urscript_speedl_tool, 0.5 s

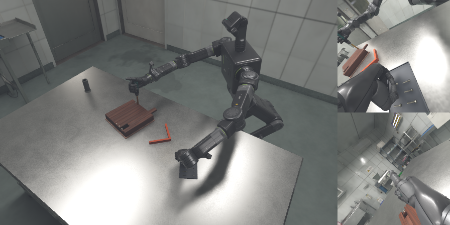R -205 836 1101, -7 2 -100, -100 -3 7, 0, tips 66 94 80, 22 47 73, 5 44 72, -12 42 71, -29 46 73. L 95 1048 719, 0 100 0, 14 0 -99, 0, tips 18 -40 106, 19 -53 108, 6 -45 64, -10 -43 57, -22 -41 52. Base. Camera 1059, 0 68 73, 100 -1 0

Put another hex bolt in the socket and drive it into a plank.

speedl(in_tool([0.079, 0.006, 0.000, 0.00, 0.00, 0.00]), a=5) # right
rq_move(255) # right
set_thumb([0.000, 0.000, 0.000]) # right
set_index([0.000, 0.000, 0.000]) # right
set_middle([0.000, 0.000, 0.000]) # right
set_ring([0.000, 0.000, 0.000]) # right
set_little([0.000, 0.000, 0.000]) # right
speedl(in_tool([-0.005, -0.010, -0.072, 0.03, 0.03, -0.03]), a=5) # left
rq_move(255) # left
set_thumb([0.000, 0.001, 0.002]) # left
set_index([0.000, 0.000, 0.000]) # left
set_middle([0.000, 0.000, 0.000]) # left
set_ring([0.000, 0.000, 0.000]) # left
set_little([0.000, 0.000, 0.000]) # left
set_base([0.000, 0.000, 0.000])
